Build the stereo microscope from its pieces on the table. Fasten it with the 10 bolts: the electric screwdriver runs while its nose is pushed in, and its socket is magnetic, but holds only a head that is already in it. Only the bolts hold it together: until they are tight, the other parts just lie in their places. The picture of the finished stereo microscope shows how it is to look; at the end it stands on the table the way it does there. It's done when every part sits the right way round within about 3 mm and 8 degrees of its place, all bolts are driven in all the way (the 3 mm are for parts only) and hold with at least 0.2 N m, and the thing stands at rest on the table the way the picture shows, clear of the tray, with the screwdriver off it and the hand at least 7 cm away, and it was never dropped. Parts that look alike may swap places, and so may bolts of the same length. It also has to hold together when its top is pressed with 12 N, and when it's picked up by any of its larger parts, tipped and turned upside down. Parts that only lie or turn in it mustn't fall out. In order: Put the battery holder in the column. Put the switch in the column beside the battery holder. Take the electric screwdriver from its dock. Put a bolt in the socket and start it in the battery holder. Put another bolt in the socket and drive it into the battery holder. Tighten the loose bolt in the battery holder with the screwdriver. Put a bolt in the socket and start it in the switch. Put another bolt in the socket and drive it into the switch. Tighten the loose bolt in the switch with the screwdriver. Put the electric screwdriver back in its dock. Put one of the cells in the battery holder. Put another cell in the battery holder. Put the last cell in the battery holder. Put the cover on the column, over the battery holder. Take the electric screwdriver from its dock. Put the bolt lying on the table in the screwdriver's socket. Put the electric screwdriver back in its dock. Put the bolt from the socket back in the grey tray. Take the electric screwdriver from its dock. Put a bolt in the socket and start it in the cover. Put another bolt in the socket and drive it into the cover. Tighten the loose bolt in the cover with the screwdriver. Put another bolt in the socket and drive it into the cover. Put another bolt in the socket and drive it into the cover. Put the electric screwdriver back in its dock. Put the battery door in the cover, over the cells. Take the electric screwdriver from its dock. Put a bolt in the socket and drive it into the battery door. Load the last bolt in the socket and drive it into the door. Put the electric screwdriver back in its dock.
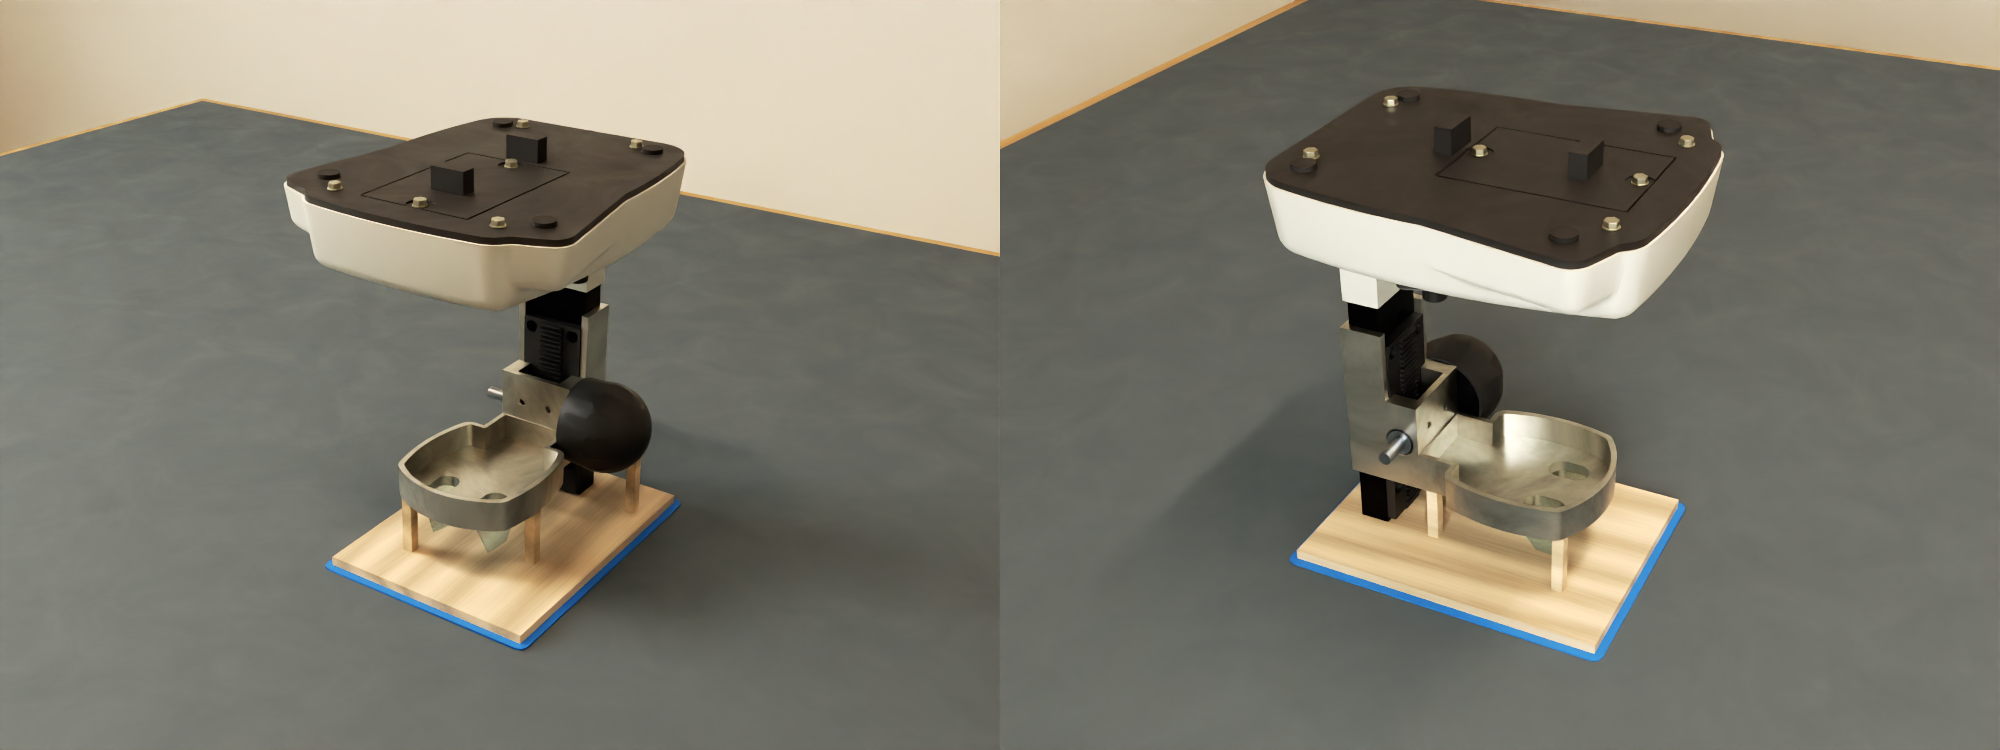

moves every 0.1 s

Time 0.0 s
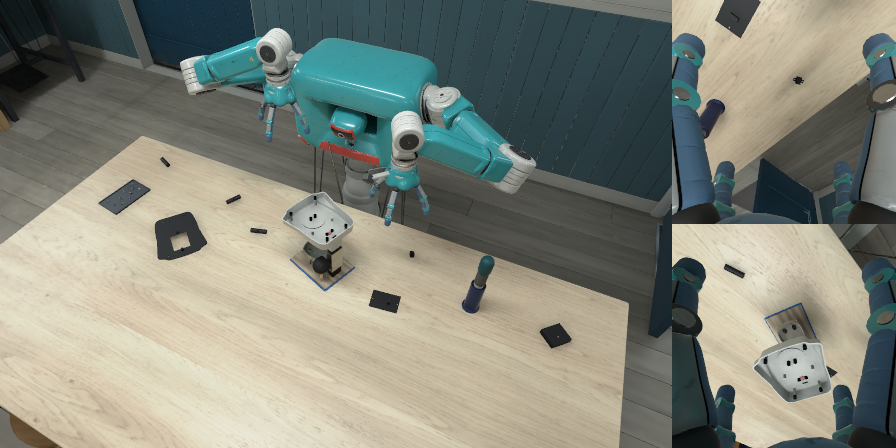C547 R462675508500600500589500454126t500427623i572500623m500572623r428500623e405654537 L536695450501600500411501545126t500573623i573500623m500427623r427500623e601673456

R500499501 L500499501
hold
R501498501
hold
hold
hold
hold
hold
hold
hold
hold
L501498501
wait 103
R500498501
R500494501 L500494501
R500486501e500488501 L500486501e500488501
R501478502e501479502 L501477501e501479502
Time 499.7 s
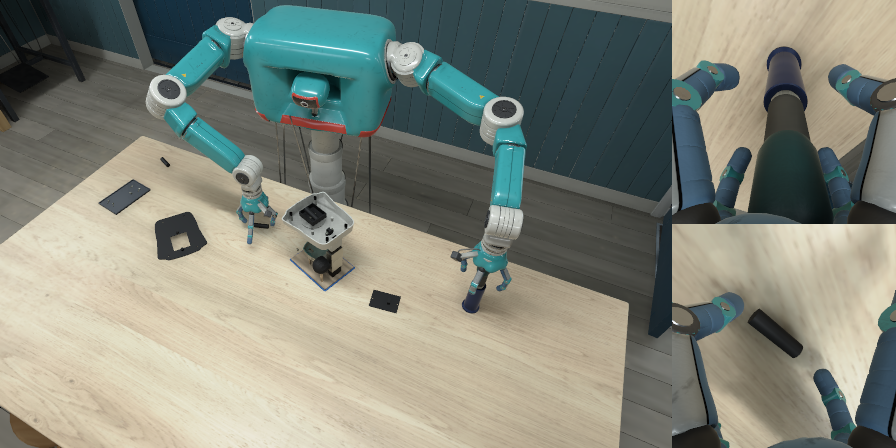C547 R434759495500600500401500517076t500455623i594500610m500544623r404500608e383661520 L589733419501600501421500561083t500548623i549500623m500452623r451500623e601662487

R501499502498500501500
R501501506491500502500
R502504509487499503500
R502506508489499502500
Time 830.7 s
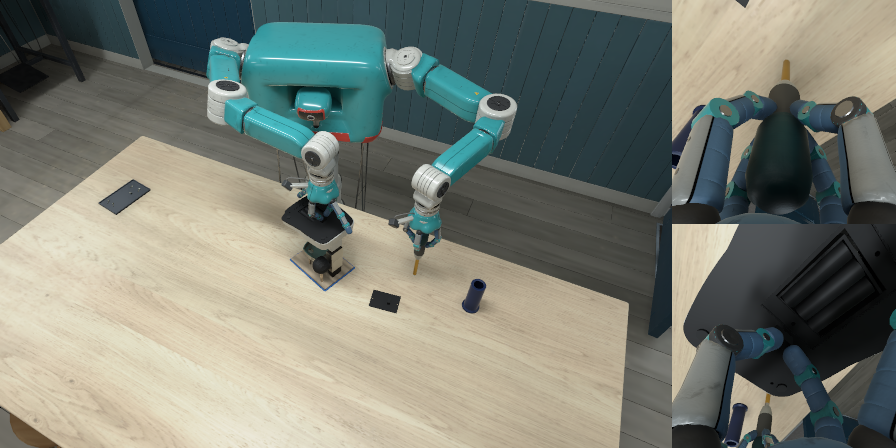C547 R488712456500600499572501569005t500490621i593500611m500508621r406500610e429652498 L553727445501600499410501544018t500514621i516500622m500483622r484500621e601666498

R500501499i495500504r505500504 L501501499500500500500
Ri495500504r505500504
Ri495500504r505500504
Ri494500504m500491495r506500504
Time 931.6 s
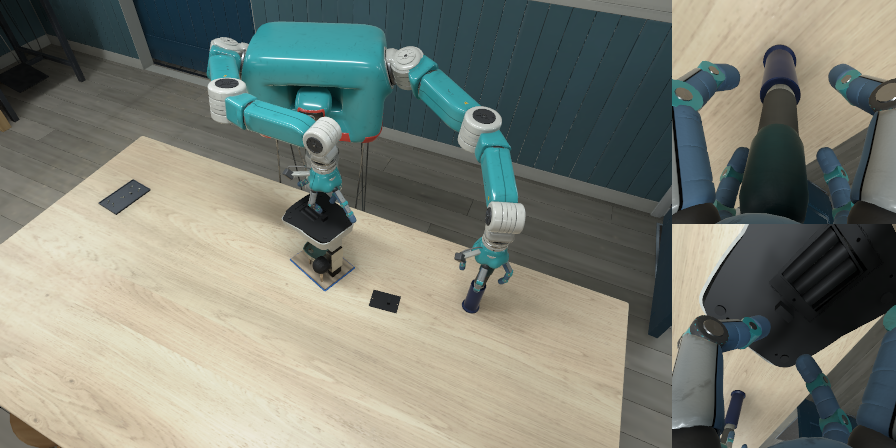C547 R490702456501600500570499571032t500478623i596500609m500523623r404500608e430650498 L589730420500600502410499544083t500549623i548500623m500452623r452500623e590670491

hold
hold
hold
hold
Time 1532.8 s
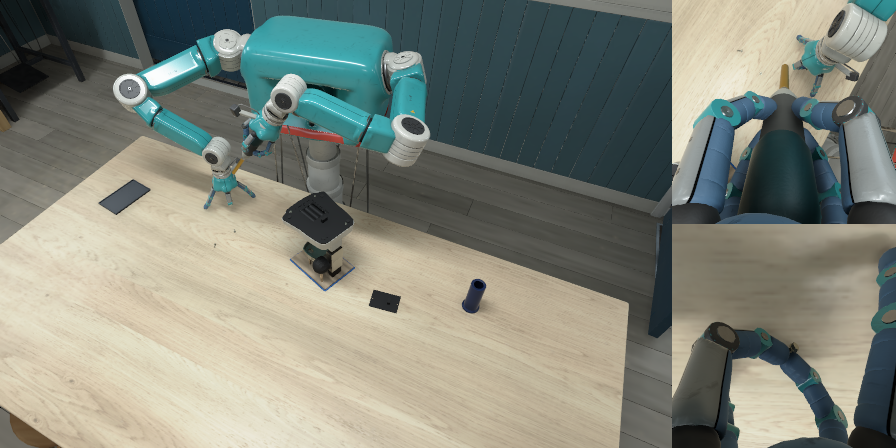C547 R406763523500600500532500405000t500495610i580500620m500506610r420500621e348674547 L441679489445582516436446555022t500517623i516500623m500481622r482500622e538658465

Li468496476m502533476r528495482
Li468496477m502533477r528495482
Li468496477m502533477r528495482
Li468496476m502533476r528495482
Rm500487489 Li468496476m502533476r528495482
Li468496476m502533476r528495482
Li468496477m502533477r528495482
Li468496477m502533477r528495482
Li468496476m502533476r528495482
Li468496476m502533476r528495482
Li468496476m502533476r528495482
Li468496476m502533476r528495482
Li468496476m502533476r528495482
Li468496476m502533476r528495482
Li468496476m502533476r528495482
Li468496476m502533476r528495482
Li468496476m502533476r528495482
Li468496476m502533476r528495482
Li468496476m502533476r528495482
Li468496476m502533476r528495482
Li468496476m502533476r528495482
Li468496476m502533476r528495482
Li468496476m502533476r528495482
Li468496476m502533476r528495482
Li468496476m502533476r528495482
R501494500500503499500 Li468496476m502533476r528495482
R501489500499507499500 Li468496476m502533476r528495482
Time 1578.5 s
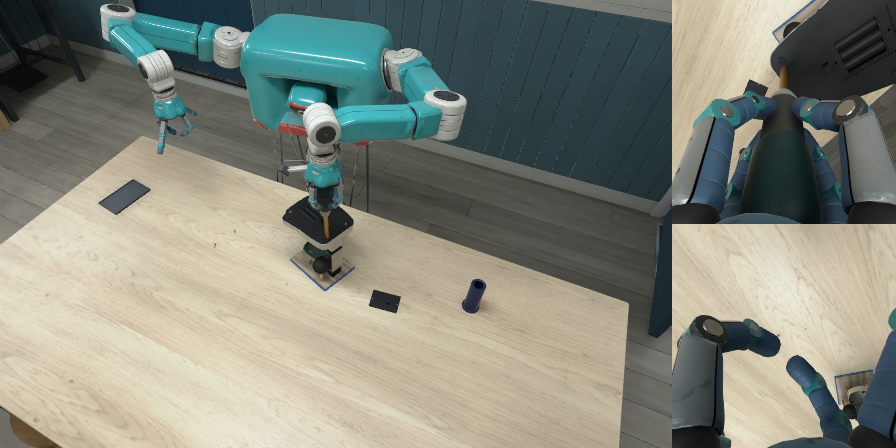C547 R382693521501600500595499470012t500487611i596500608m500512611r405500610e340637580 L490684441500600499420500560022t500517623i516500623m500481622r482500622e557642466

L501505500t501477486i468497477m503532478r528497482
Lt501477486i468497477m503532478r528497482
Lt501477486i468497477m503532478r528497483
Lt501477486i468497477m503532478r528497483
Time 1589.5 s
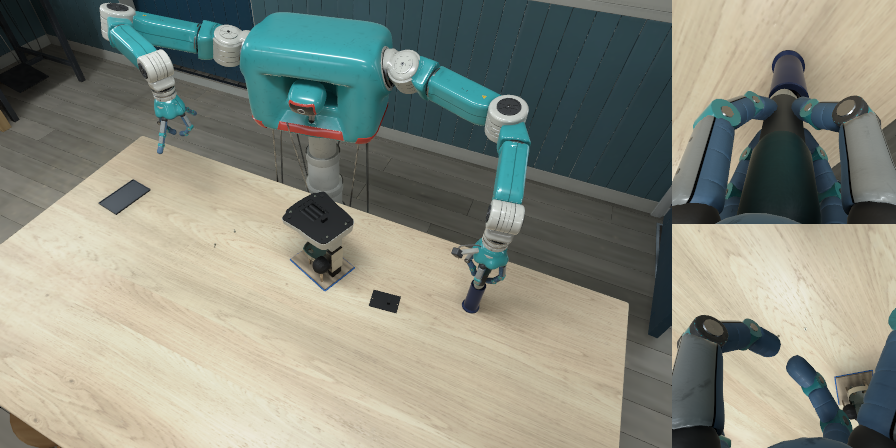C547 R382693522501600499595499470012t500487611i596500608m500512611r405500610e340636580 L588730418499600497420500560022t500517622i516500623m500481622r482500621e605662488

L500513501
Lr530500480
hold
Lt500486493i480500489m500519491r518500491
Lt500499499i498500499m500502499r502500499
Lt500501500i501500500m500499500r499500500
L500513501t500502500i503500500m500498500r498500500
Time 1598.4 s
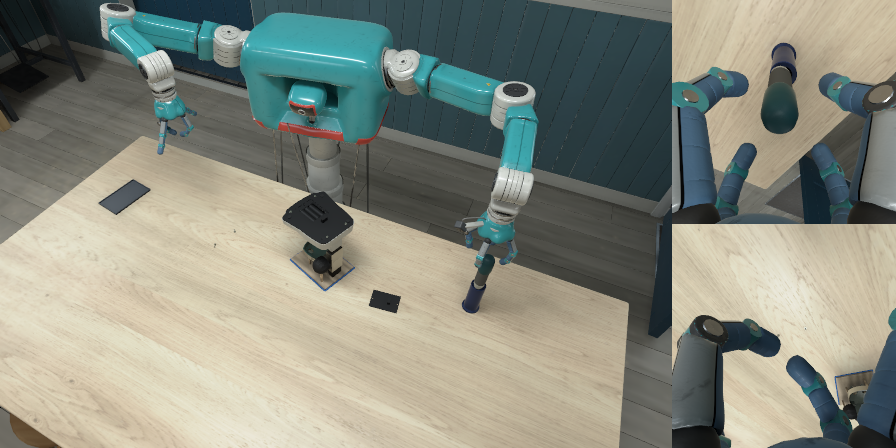C547 R382693521501600500595499470012t500487611i596500608m500512611r405500610e340636580 L585707419499600499419500559065t500539623i540500623m500460623r460500623e606652490

L461493504500494500500t500488500i488500500m500512500r512500500e491497492
Re500503500 L455502505500493500500t500488500i488500500m500512500r512500500
L456512506501492500500t500488500i488500500m500512500r512500500
L459522505500493500500t500498499i497500499m500503499r502500499
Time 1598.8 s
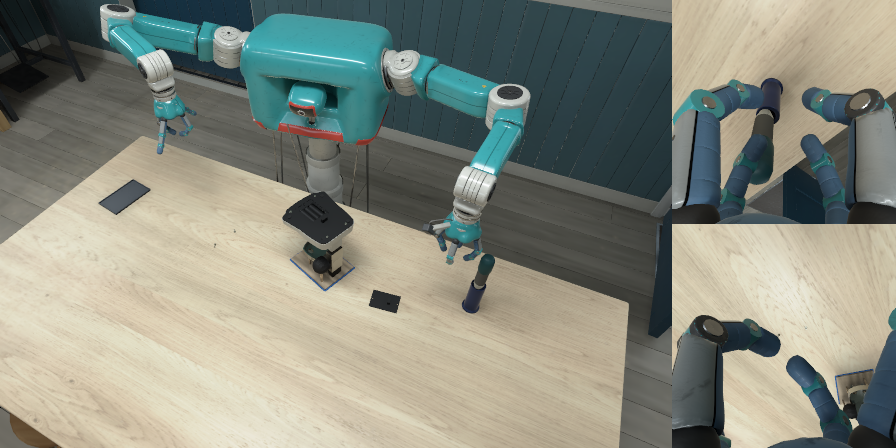C547 R382693521501600500595499470012t500487611i596500608m500512611r405500610e340637580 L566710421499600499413500550038t500525623i527500623m500473623r473500623e602651486

L461534506500494500500t500493498i490500497m500511497r510500497
L461537504500494500500t500487495i481500492m500519492r519500492
L462538503500494500500t500481492i474500488m500526488r526500488
L464537504500494500500r520500490
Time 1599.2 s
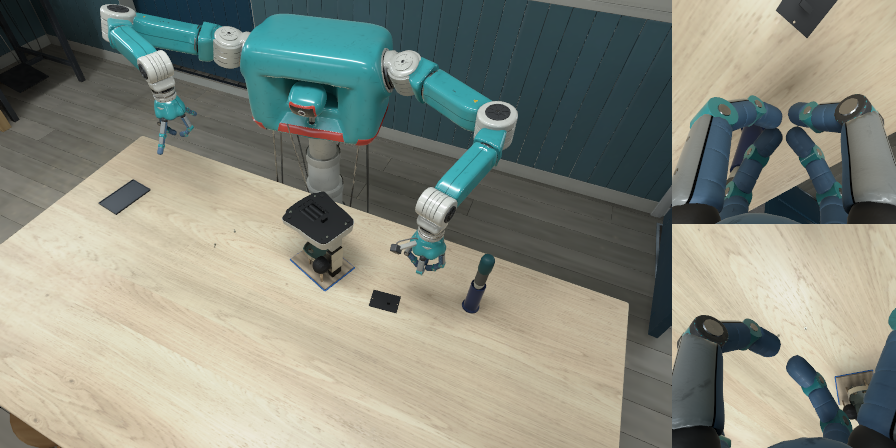C547 R382693521501600500595499470012t500487611i596500608m500512611r405500610e340637580 L549727422500600500409500542005t500511617i508500615m500492615r492500615e595660479

L465538506500494500500t500508504i510500506m500489506r490500506
L466537505500494500500m500485508r486500508
L467535504500494500500t500511506r486500508
L473528504500495500500r493500503
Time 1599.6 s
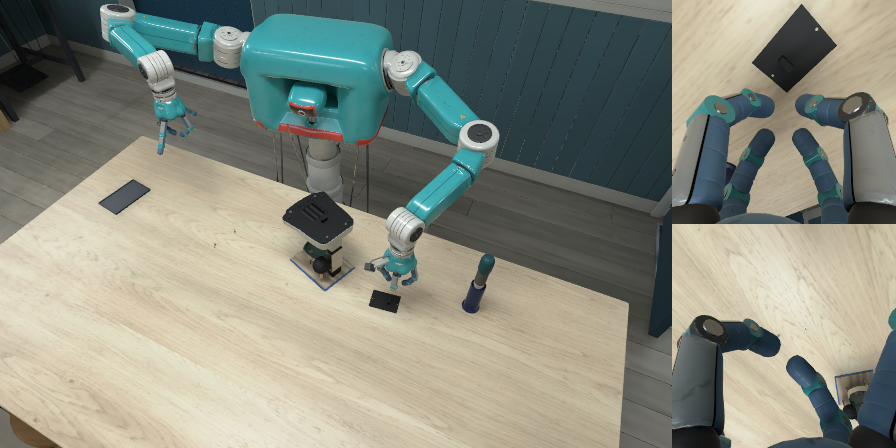C547 R382693521501600500595499470012t500487611i596500608m500512611r405500610e340637580 L534743424501600500406500533028t500521623i520500623m500480622r480500622e585670474

L481517503499497500500i503500501
L490507502
L497501501
hold
hold
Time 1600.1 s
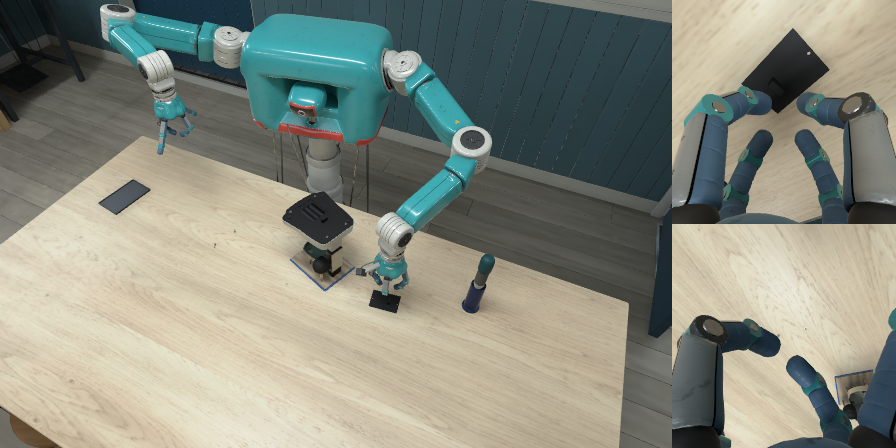C547 R382693521501600500595499470012t500487611i596500608m500512611r405500610e340637580 L531747424501600499405501532030t500522623i521500623m500478623r479500623e581673473

hold
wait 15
L501504500
L502512499
L503521499
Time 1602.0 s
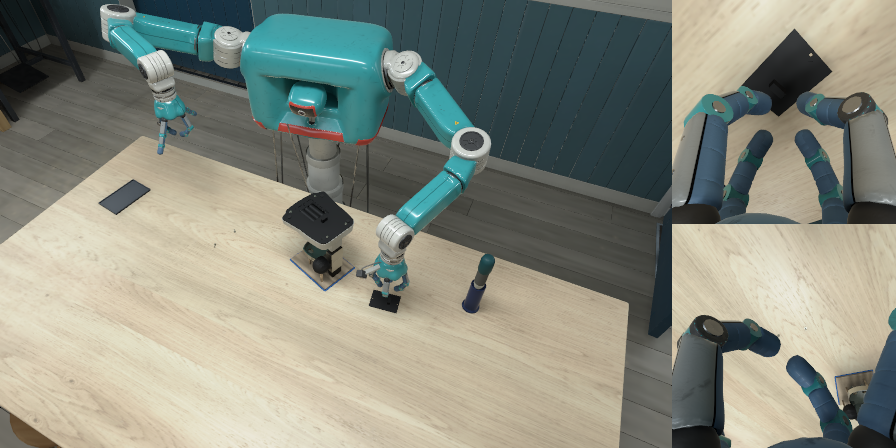C547 R382693521501600500595499470012t500487611i596500608m500512611r405500610e340637580 L531749424500600499405501532030t500522623i521500623m500478623r479500623e581674473

L504526497501500500500
L503524497
L502519498
L501514500
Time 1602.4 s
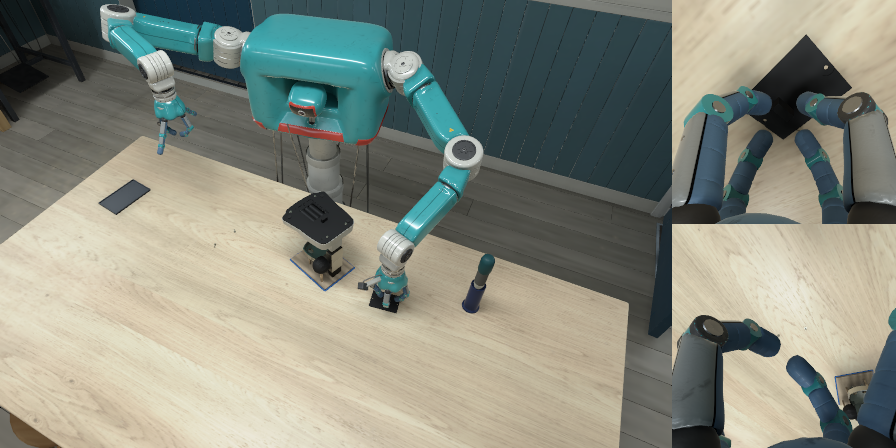C547 R382693521501600500595499470012t500487611i596500608m500512611r405500610e340637580 L532760423500600501405500532030t500522623i521500623m500478623r479500623e577680473

L501509500
L500506500
L500504500
L500502501
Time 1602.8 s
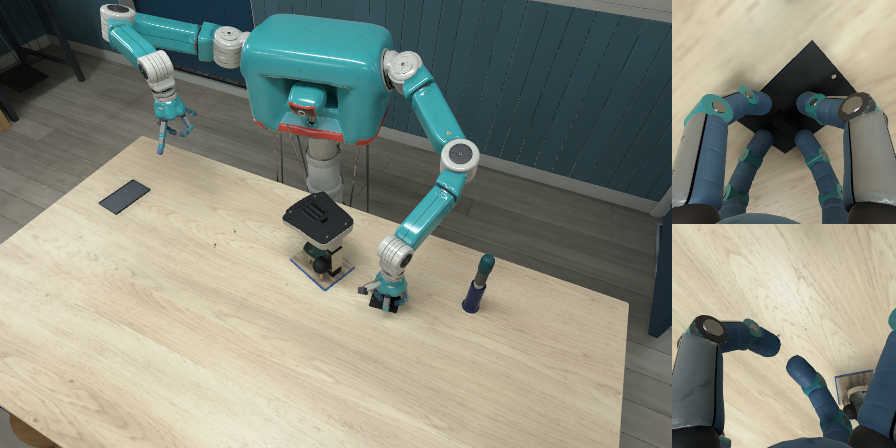C547 R382693521501600500595499470012t500487611i596500608m500512611r405500610e340637580 L532764423500600500405500532030t500522623i521500623m500478623r479500623e576683473

hold
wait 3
Lt500495500i495500500m500504500r505500500
hold
Lt500495500m500505500
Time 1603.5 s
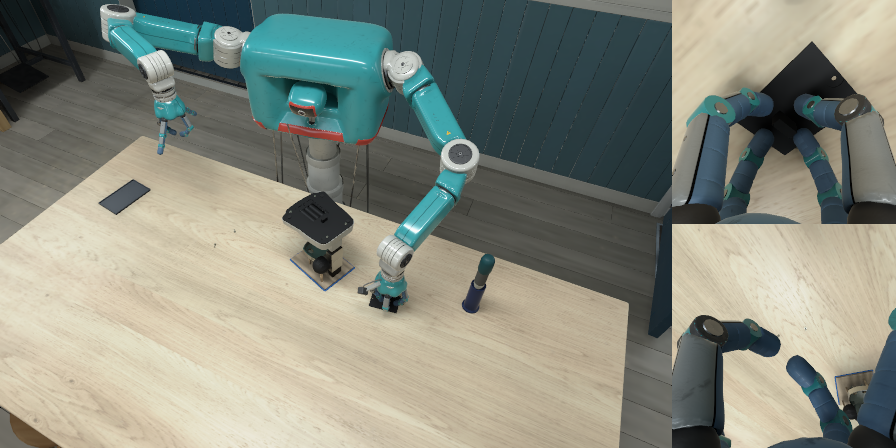C547 R382693521501600500595499470012t500487611i596500608m500512611r405500610e340637580 L532764423500600500405500532024t500518623i519500623m500480623r481500623e576683473

Lt500495500i499500500m500505500r505500500
Lt500495500i501500500m500505500r505500500
Lt500495500m500505500r501500500
Lt500495500m500505500
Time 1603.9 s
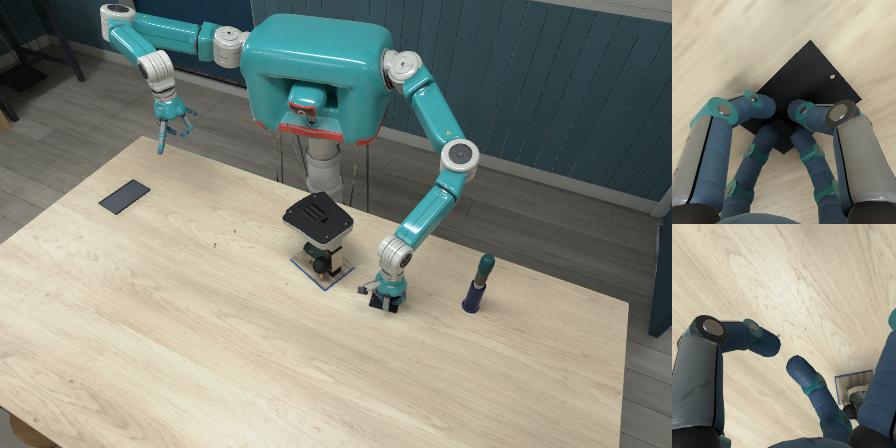C547 R382693521501600500595499470012t500487611i596500608m500512611r405500610e340637580 L532764423500600500405500532015t500513623i518500623m500485623r484500623e576683473

Lt500495500m500505500r499500500
Lt500495500m500505500
Lt500495500m500503500
Lt500499499i499500499m500502499r502500499
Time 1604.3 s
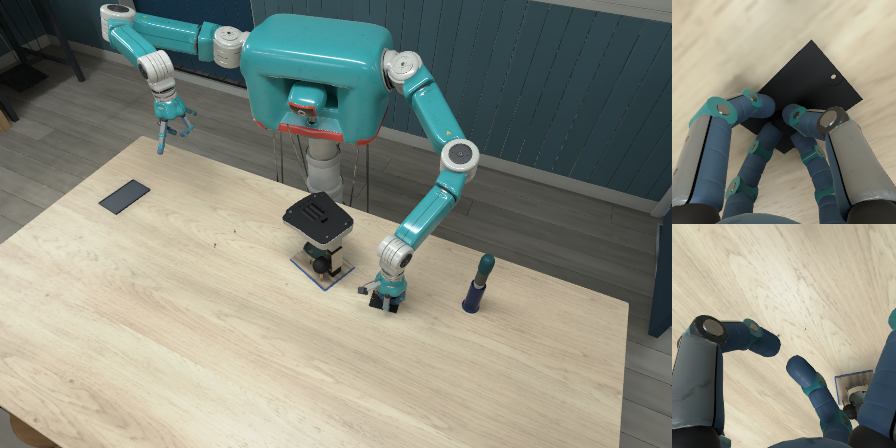C547 R382693521501600500595499470012t500487611i596500608m500512611r405500610e340637580 L532764423501600500405500532005t500507624i518500623m500489624r483500624e576683473

Lt500495496i492500497m500509495r509500496
L500500500t500490493i485500493m500516490r517500492
Lt500487491i482500490m500520487r520500489
Lt500487492i487500492m500519488r518500490
Li487500493
Lt500488493m500518489
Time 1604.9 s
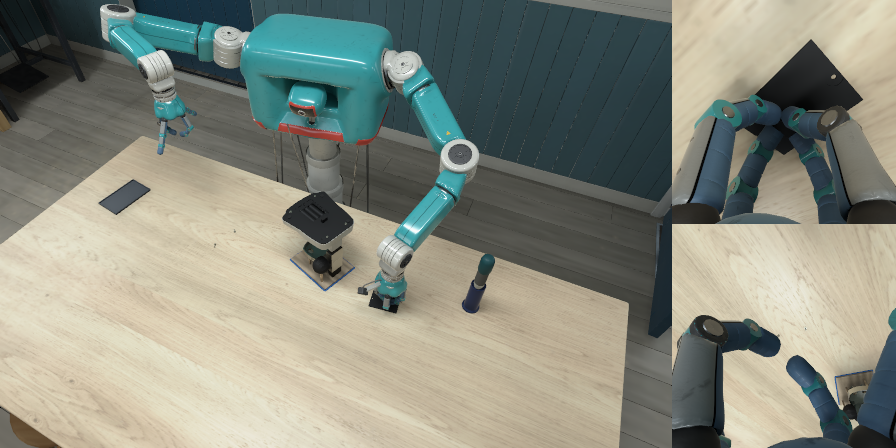C547 R382693521501600500595499470012t500487611i596500608m500512611r405500610e340637580 L532764423501600500405500532002t500506622i512500621m500491622r486500622e576683473

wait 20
Lr517500491
hold
hold
hold
hold
hold
hold
hold
hold
L500494501i487500492
L500488501
L499477501499498500500
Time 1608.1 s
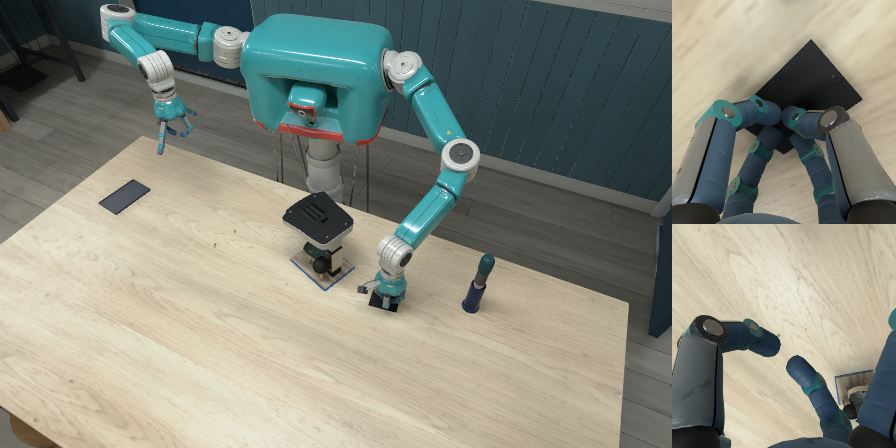C547 R382693521501600500595499470012t500487611i596500608m500512611r405500610e340637580 L532763423500600500405500532002t500506622i512500620m500491622r486500622e576682473

L499468502500495500500
L494459506500491500500
L490452509500486500500
L486447511500483500500
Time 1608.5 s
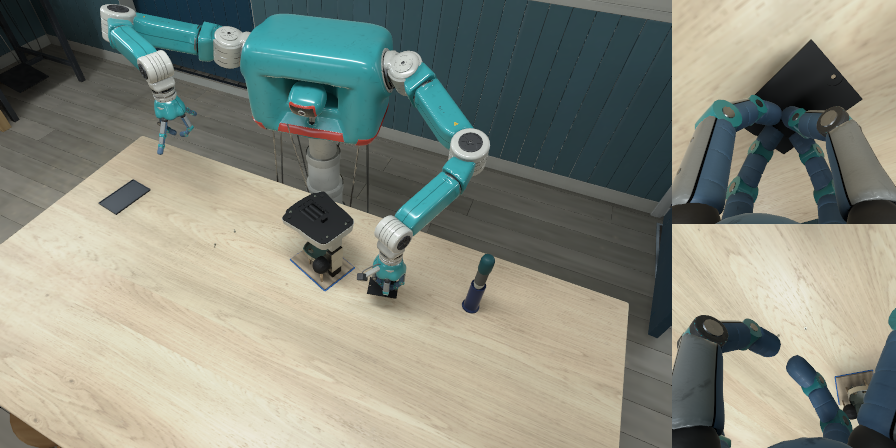C547 R382693521501600500595499470012t500487611i596500608m500512611r405500610e340637580 L529746425501600500402501519002t500506622i512500620m500491622r486500622e581673473

L485446512500482500500
L485448511500482500500
L487449511501482500500
L488450511501481500500
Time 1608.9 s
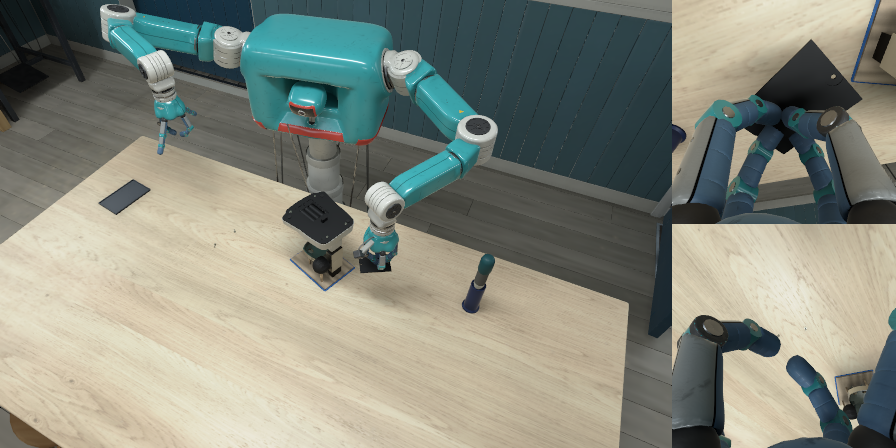C547 R382693521501600500595499470012t500487611i596500608m500512611r405500610e340637580 L523724429501600500400501492002t500506622i512500620m500491622r486500622e582663472

L488451512500481500500
L485456513500477500500
L482466515500472500500
L475480519500465500500i487500493
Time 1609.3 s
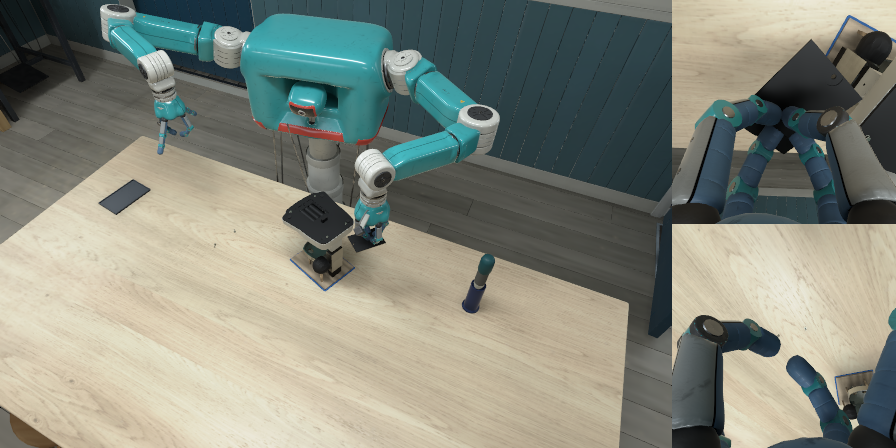C547 R382693521501600500595499470012t500487611i596500608m500512611r405500610e340637580 L517706435501600500409500458002t500506622i512500620m500491622r486500622e580655471

L469492523500458500500
L466498526501455501500m499518489
L467499528501453501500m499518489
L467498528500453500500m499518489
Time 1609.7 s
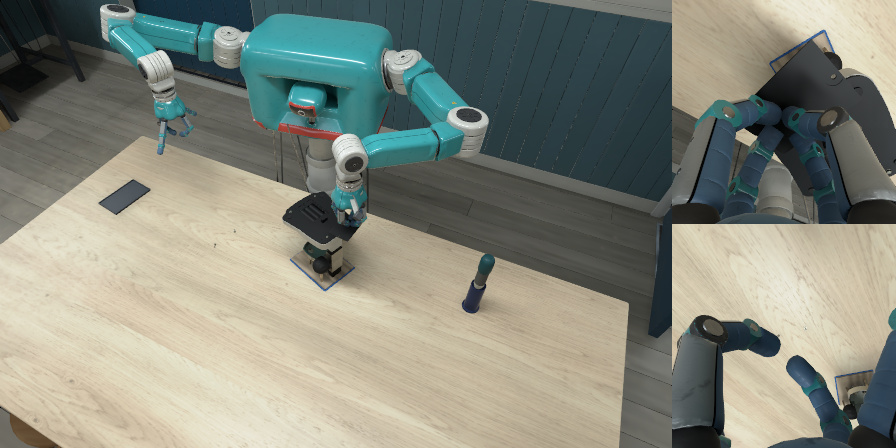C547 R382693521501600500595499470012t500487611i596500608m500512611r405500610e340637580 L503705445500600500453500412002t500506622i512500620m500491622r486500622e572655468

L467497528500453500500m499518489
L467496528500453500500m499518489
L468497527500453500500m499518489
L468499527500454501500m499518489
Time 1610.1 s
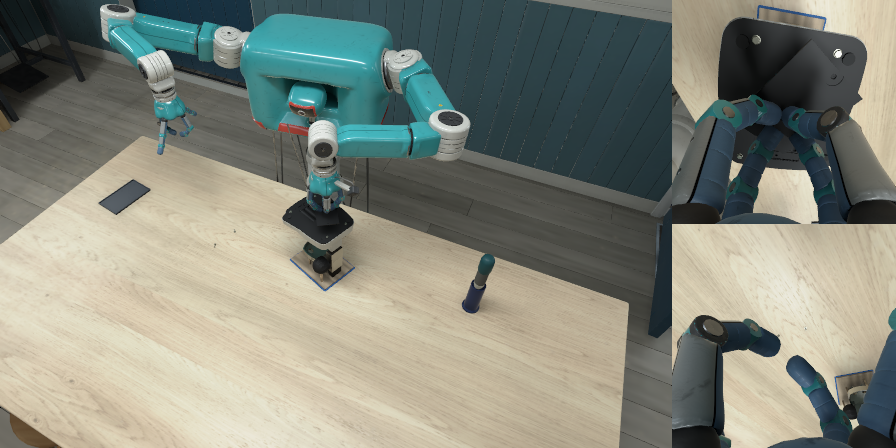C547 R382693521501600500595499470012t500487611i596500608m500512611r405500610e340637580 L489704457500600500521500402002t500506622i512500620m500491622r486500622e560655465

L470500525501457501500m499518489
L477499519501467500500m499518489
L485499513500477500500m499518489
L493498507500488501500m499518489
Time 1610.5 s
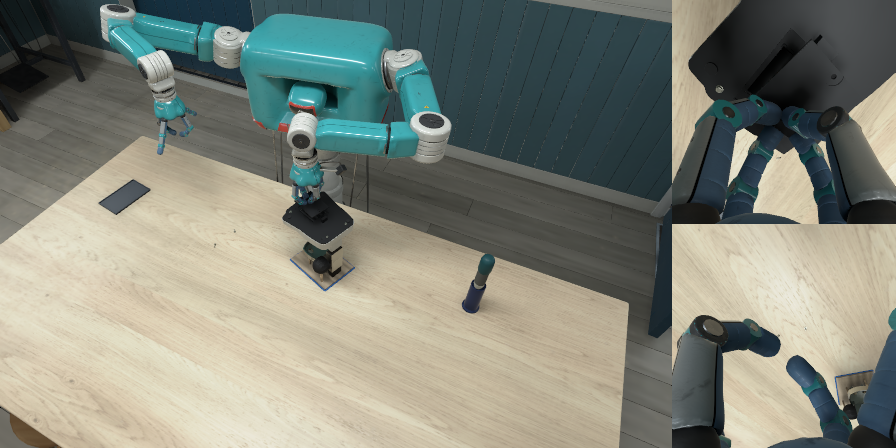C547 R382693521501600500595499470012t500487611i596500608m500512611r405500610e340637580 L478705465500600500565500424002t500506622i512500620m500491622r486500622e550656464

L498498503500496501500m499518489
Lm499518489
Lm499518489
Li487500492m499518489
Lm499518489
Lm499518489
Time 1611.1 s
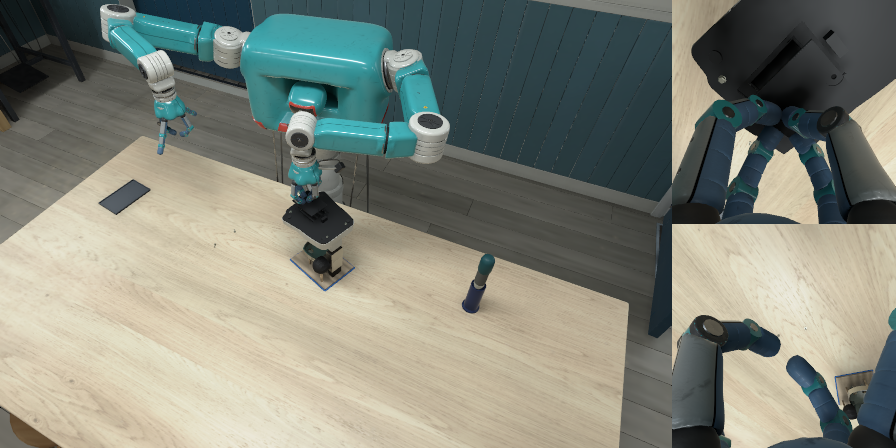C547 R382693521501600500595499470012t500487611i596500608m500512611r405500610e340637580 L478705466499600500568501427002t500506622i512500620m500491622r486500622e550656464

Lm499518489
Lm499518489
Lm499518489
Lm499518489
Lm499518489
Lm499518489
L500498500499500499500m499518489
L501502501495500498500m499518489
L503508502490501497500m499518489
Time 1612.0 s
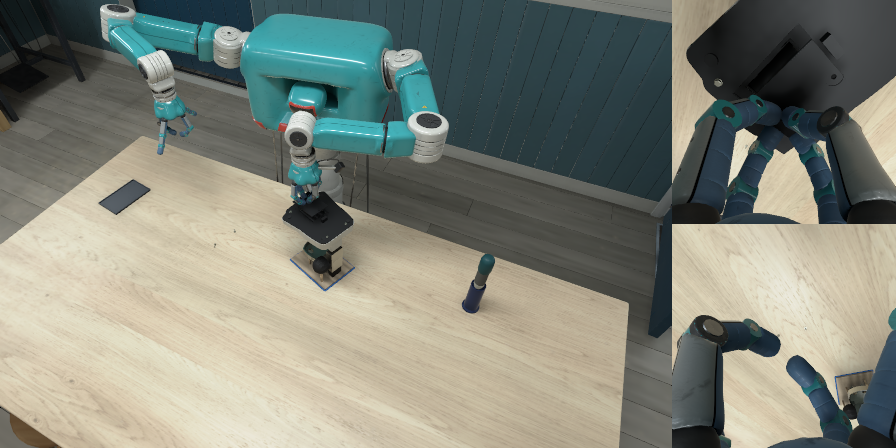C547 R382693521501600500595499470012t500487611i596500608m500512611r405500610e340637580 L478705465501600497568497427002t500506622i512500620m500491622r486500622e549656464

L503512504489501497500m499518489
L503512505490501497500m499518489
L502510504493501498500m499518489
L502506502m499518489
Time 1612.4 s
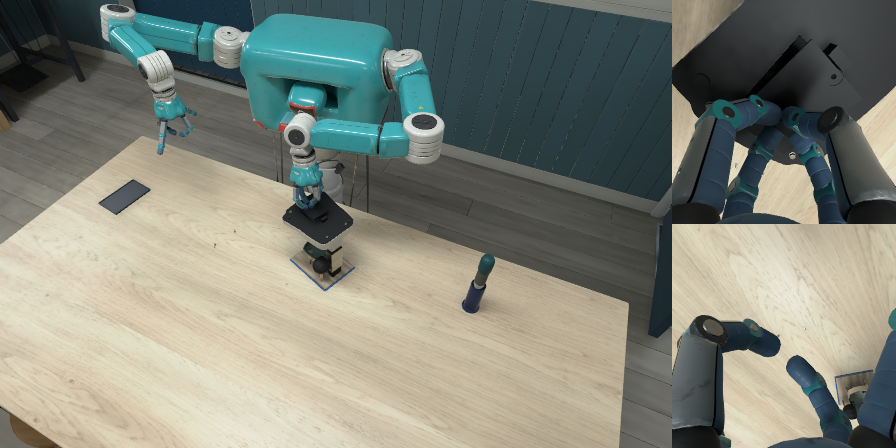C547 R382693521501600500595499470012t500487611i596500608m500512611r405500610e340637580 L479711467505598483566484427002t500506622i512500620m500491622r486500622e548656464

L502504501m499518489
L502502501m499518489
L502500502m499518489
L503499503i487500493m499517490
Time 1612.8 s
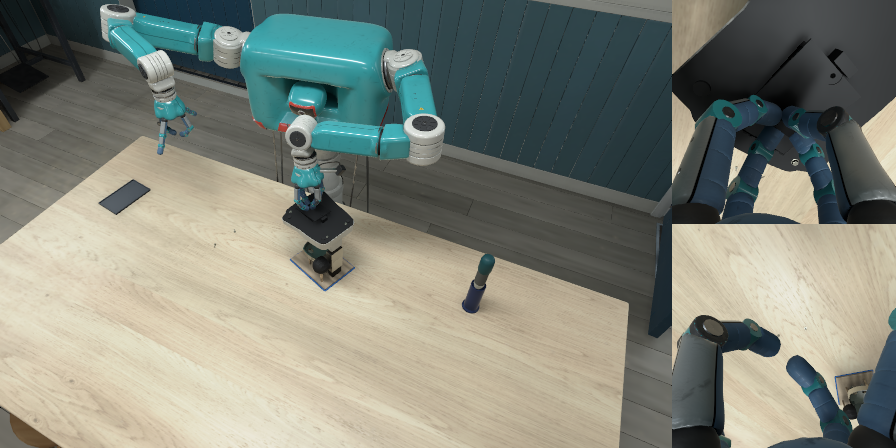C547 R382693521501600500595499470012t500487611i596500608m500512611r405500610e340637580 L480713467504598483566484427002t500507622i512500620m500491622r486500623e548657464

L503500502502499499500m499517490
L502500501503499497500m499517490
L500500501503499496500m499517490
L498500501503499496500m499517490
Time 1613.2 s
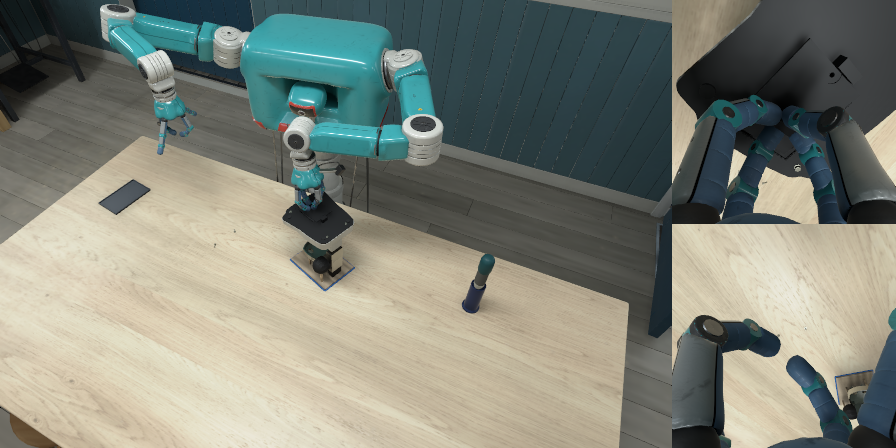C547 R382693521501600500595499470012t500487611i596500608m500512611r405500610e340637580 L480713467509599487567484427002t500507622i512500620m500491622r486500623e547657464

L497500501m498517490
L497499502m498517490
L498499502501500501500m498517490
L499499501503500502500m498516490
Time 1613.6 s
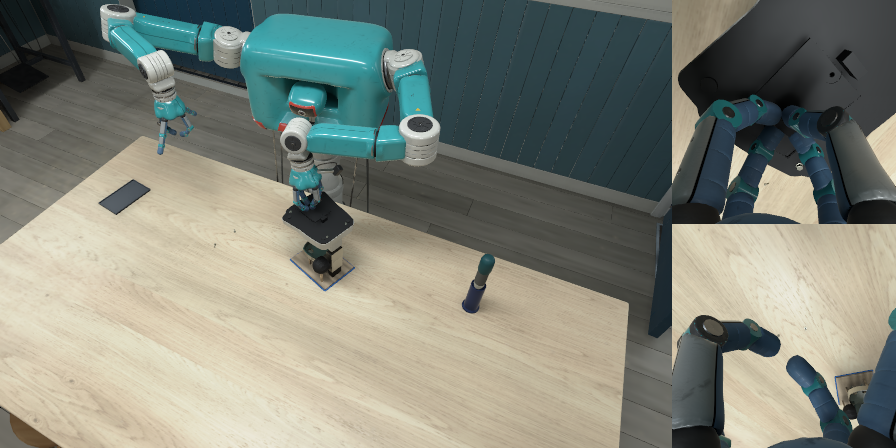C547 R382693521501600500595499470012t500487611i596500608m500512611r405500610e340637580 L479713468509599489567486427002t500507623i512500620m500492622r486500623e546658464

L500500500505500504500m498516490r517501490
L500500500505500506500i487501492m498516490r517501490
L500500500505500506500i487501492m498516490r517501490
L500500500505500505500i487501492m498516490r517501490
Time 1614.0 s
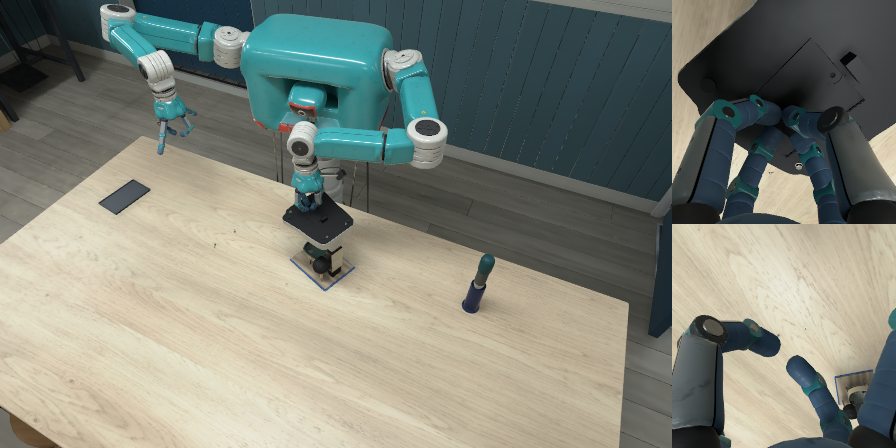C547 R382693521501600500595499470012t500487611i596500608m500512611r405500610e340637580 L479714467502600497568496427002t500507622i512500620m500491622r486500622e550660464

L500500501504501503500i487501493m498516491r517501491
Li487501492m498516490r517501490
Li487501492m498517490r517501490
Li487501493m498517490r517501491
Li487501493m498517490r517501491
L500500501i487501492m498517490r517501490
L500500500i487501492m498517490r517501490
L501500499i487501492m498517490r517501490
